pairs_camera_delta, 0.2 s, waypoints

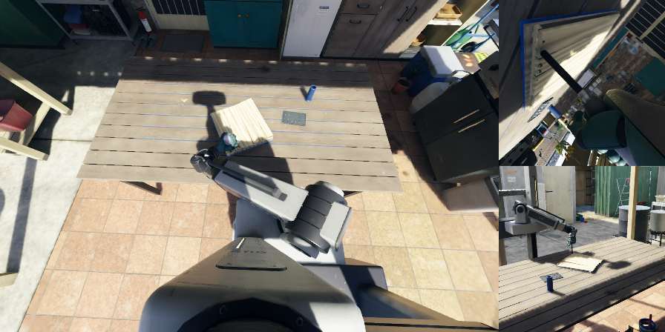R -43 -124 843, 99 -12 11, -15 -85 50, 0, tips 36 65 102, 19 32 74, 5 29 74, -8 26 69, -20 27 70. Base. Camera 884, 0 -36 -93

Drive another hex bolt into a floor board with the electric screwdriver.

position x=+0 y=+0 z=-1 rotation rx=+0.3 ry=-0.6 rz=+0.2 thumb thumb_x=-1 thumb_y=+4 thumb_z=-2 index index_x=+0 index_y=-1 index_z=-1 middle middle_x=+0 middle_y=+0 middle_z=+0 ring ring_x=+0 ring_y=+3 ring_z=-16 little little_x=+3 little_y=+0 little_z=-19 | base forward=+0 left=+0 turn_left=+0.0
